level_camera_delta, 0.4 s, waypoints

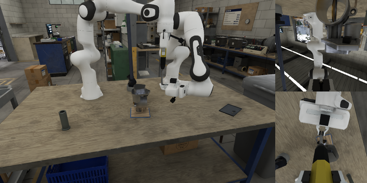R 152 154 928, 0 100 0, -22 0 -98, 30. L 160 366 925, -92 3 38, -38 0 -92, 4. Camera 1325, 0 40 92, 100 1 0

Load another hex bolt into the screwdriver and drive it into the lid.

R500506499500500500470 L499499500502500504502
